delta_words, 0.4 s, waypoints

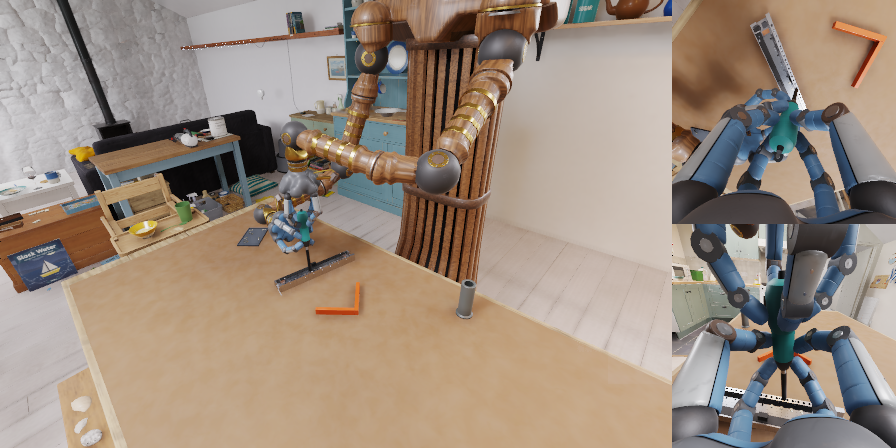R -149 580 950, 65 -3 -76, -56 66 -50, 37, tips 0 -32 173, 25 4 170, 1 25 171, -27 0 172. L -146 514 960, -4 100 3, 80 4 -60, 29, tips 0 25 177, 22 0 179, -3 -24 179, -27 2 177. Base. Camera 737, -4 49 87, 100 7 0

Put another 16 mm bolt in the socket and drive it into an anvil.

R right 20 down 21 away 8 tipaway 3 cw 1 tipright 2 close 17t500517491i479496489m499480488r524501486 L right 22 down 16 near 3 tipaway 1 ccw 3 tipright 2 close 15t500469481i459500468m503543467r542498471 B500500500
